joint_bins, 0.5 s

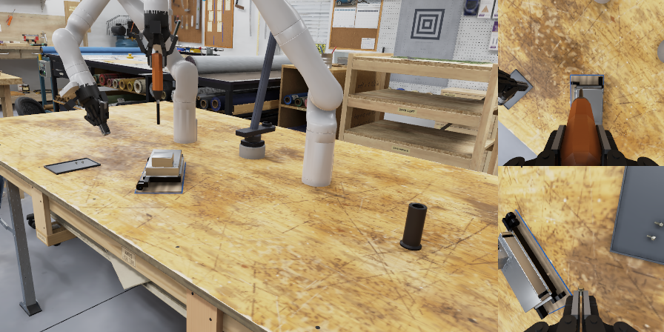R joints -22 37 -16 104 -24 55 31, 462 -262 884, -12 50 -86, 9 -86 -51, 2. L joints 45 36 -33 53 18 95 61, 333 -135 1112, 0 0 -100, -75 67 0, 32. Camera 1137 976 1203, -72 -62 -31, -67 74 5

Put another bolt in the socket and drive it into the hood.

82 148 89 137 130 135 222 0 172 144 132 89 134 149 101 1
